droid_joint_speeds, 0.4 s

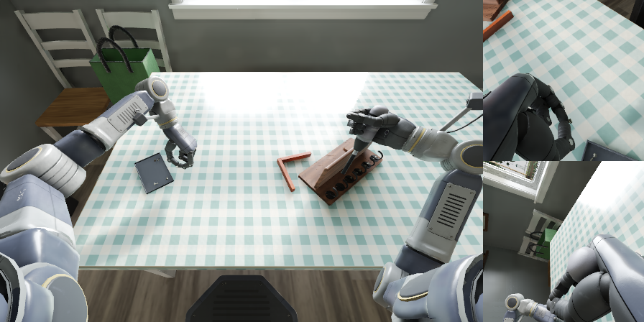R joints 63 31 -28 99 94 -82 59, 485 -254 283, 14 98 14, 93 -8 -37, 0, tips 16 21 124, 21 27 114, 6 41 75, -10 38 74, -22 37 73. L joints 31 73 -79 54 98 -104 -70, 480 202 66, -32 30 -90, 26 94 22, 0, tips 18 -38 106, 20 -51 108, 6 -44 66, -10 -41 59, -21 -40 54. Torso joints 502. Base. Head 0 53. Camera 108 0 595, 60 0 -80, 0 -100 0

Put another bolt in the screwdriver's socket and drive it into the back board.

[-0.25, -0.17, -0.21, 0.48, -0.79, 0.51, 1.18, 1.00, 0.000, 0.000, 0.000, 0.000, 0.000, 0.000, 0.000, 0.000, 0.000, 0.000, 0.000, 0.000, 0.000, 0.000, 0.000, -0.01, -0.04, 0.04, 0.20, 0.03, 0.20, 1.22, 1.00, 0.000, 0.000, 0.000, 0.000, 0.000, 0.000, 0.000, 0.000, 0.000, 0.000, 0.000, 0.000, 0.000, 0.000, 0.000, 0.002, 0.000, 0.000, 0.000, 0.00, 0.00]
